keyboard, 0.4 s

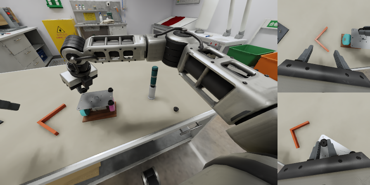R -254 270 329, -38 89 27, 58 0 82, 23. L -416 216 175, -5 88 47, 99 0 10, 69. Base. Head -21 42. Camera 416, 0 67 75, 100 0 0

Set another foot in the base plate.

R> a15 f22 w10 x10
